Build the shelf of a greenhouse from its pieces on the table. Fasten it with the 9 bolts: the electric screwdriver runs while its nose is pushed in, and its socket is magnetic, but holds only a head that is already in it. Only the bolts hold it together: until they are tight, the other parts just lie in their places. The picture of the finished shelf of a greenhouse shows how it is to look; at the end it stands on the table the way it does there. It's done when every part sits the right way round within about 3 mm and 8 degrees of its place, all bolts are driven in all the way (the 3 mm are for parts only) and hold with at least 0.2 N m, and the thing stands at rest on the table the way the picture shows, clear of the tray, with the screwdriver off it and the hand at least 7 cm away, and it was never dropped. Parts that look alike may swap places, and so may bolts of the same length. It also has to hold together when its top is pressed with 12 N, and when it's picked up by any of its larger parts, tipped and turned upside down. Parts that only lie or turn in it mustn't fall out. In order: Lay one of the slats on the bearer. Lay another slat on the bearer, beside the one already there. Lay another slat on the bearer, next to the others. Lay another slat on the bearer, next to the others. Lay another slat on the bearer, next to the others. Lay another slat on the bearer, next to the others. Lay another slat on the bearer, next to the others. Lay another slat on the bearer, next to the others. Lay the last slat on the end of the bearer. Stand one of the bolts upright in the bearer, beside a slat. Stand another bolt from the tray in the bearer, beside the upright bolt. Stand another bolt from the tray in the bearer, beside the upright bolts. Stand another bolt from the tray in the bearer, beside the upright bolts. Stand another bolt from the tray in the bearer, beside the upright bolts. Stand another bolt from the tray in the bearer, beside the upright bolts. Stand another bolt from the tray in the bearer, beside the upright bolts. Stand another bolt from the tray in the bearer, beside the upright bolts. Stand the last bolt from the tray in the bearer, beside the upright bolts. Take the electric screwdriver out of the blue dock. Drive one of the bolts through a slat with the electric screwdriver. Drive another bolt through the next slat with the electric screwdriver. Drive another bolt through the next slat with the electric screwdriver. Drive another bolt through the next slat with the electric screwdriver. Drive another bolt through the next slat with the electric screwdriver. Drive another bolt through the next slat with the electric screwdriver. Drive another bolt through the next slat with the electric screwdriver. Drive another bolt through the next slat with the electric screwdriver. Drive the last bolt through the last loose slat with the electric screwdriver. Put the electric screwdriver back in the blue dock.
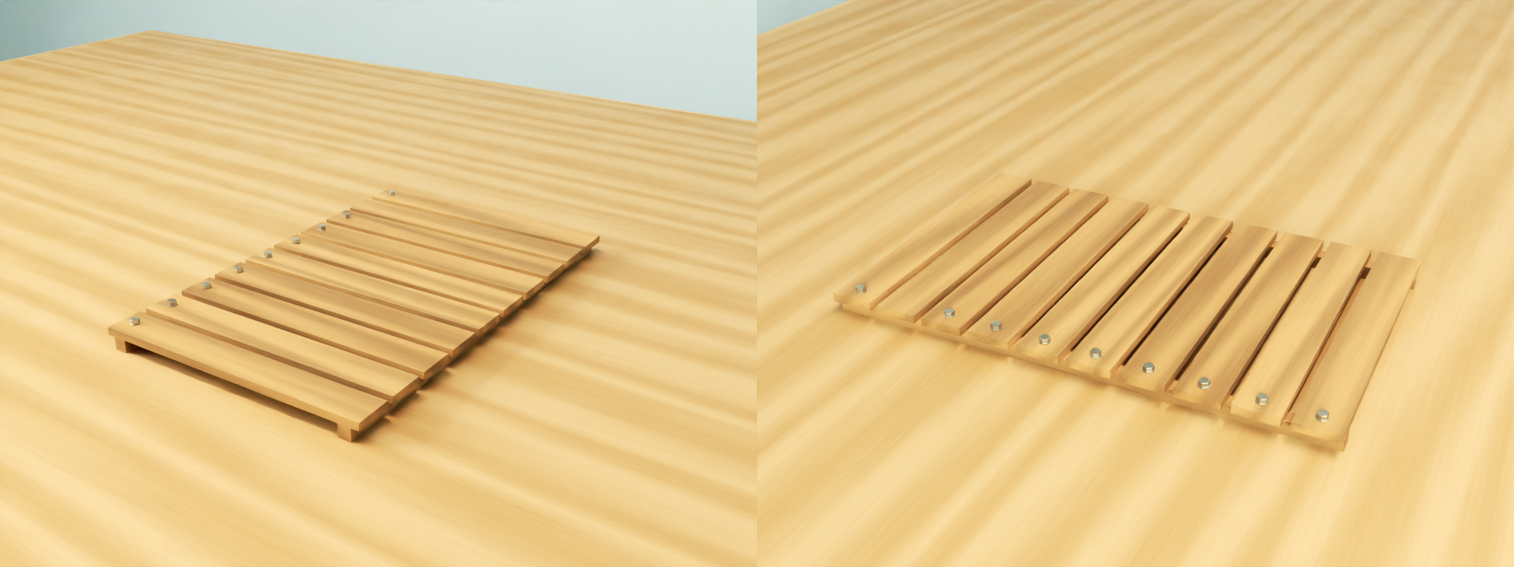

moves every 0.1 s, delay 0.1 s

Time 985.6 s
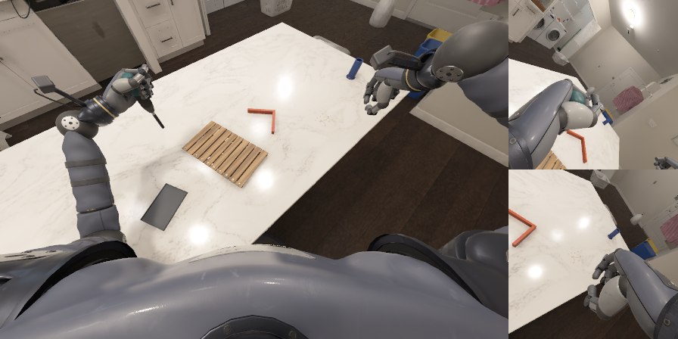C562 R578585342499600501516500599004t518533607i518561608m507544574r490541566l479539560e635557267 L434574356598496520520509403000t536435602i520463569m505464569r491469565l478470563e405620255

R505497498 L500499499
hold
Lm500491486
R500500500
hold
L500499499
L502496496
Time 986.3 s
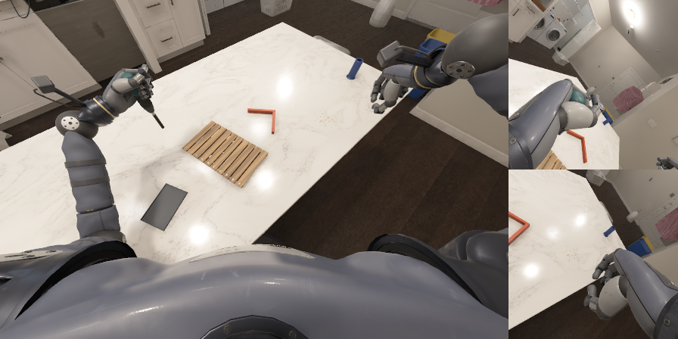C562 R580583341500600500518500598004t518533607i518561608m506544574r490541566l479539560e636556266 L434574356598496520521509403000t536435602i520463569m505464569r491469565l478470563e405620255

L505492490l499489483
L509485480
L512479473
L513476470
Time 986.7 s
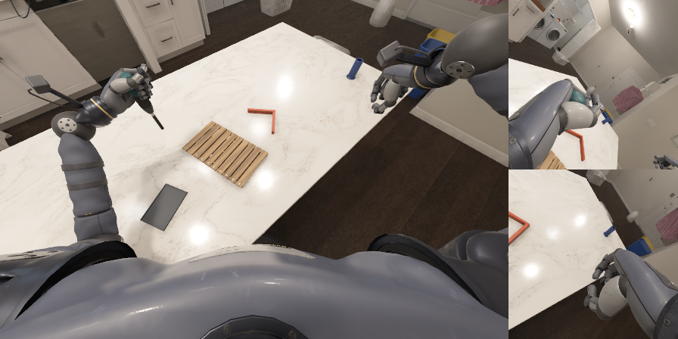C562 R580583341500600500518500598004t518533607i518561608m506544574r490541566l479539560e636556266 L436571352598497520521508402000t536435602i520463569m505464569r491469565l478471563e405621252

L512478473
L509485481
L506491490
L503495496
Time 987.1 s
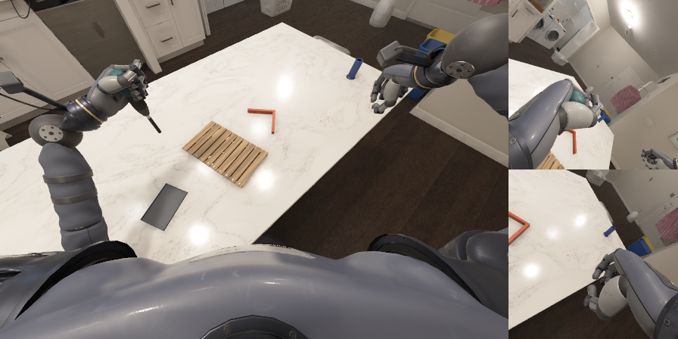C562 R580583341500600500518500598004t518533607i518561608m507544574r490541566l479539560e636556266 L441563341598497521521509403000t536435602i520463569m505464569r491469565l478471563e402620246

hold
hold
hold
Lm501492486
R501500499 L501500500 B500500496
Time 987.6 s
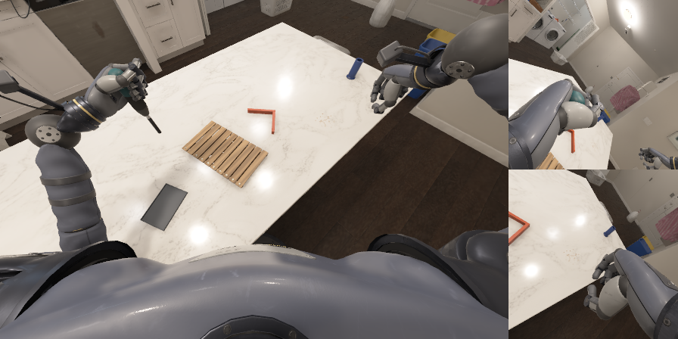C562 R580583341500600500518500598004t518533607i518561608m506544574r490541566l479539560e636556266 L442562340598496520521509403000t536435602i520463569m505464569r491469565l478471563e402620246

R505500497500501500500 L504500502500501501500l500488484 B500500488
R511500492500503500500 L511499505500503501500 B500500477
R516500489500504501500 L517499507500504501500 B500500468
R518500487500504501500 L519499508500504501500m500492486 B500500459
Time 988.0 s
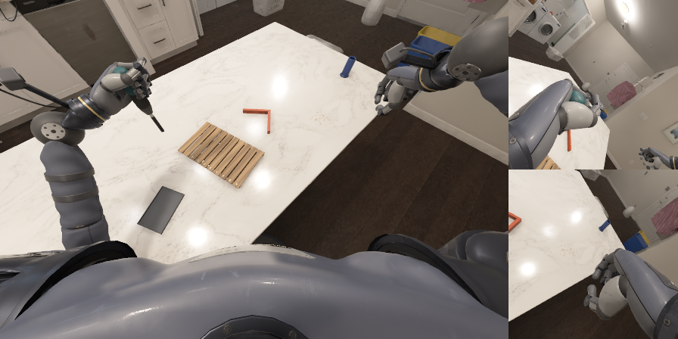C562 R584583339500600500521500598004t518533607i518561608m506544574r490541566l479539560e637554261 L446562342599497517517509402000t536435602i520463569m506464569r491469565l479470563e402620249

R518499487500504500500 L518499508500504501500 B500500451
R516499487500504500500 L517499507500504501500 B500500443
R514500488500504500500 L516499506499503500500 B500500437
R514500489500503500500 L515499505499503500500 B500500431
